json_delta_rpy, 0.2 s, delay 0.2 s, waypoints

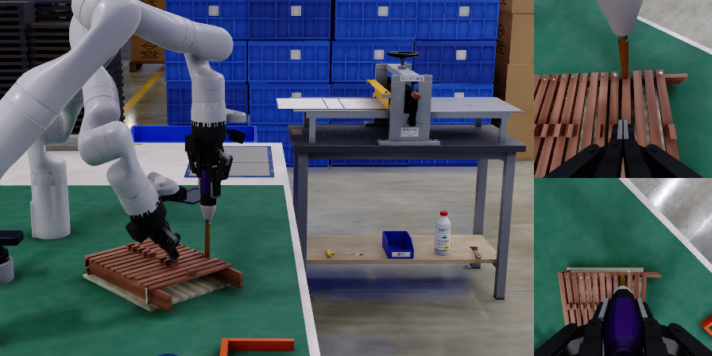R 493 6 216, 0 2 -100, 66 -75 -2, 34. L 411 -59 88, 34 40 -85, 66 -74 -9, 0. Camera 585 -1731 669, 2 97 -24, 100 -2 0

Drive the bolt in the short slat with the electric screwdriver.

{"right": {"position": {"x": -4.2, "y": 0.5, "z": -4.8}, "rotation": {"roll": -1.3, "pitch": -0.1, "yaw": 0.4}, "grip": 0.28}, "left": {"position": {"x": 0.6, "y": 0.3, "z": -2.1}, "rotation": {"roll": 0.3, "pitch": 0.2, "yaw": 0.5}}}
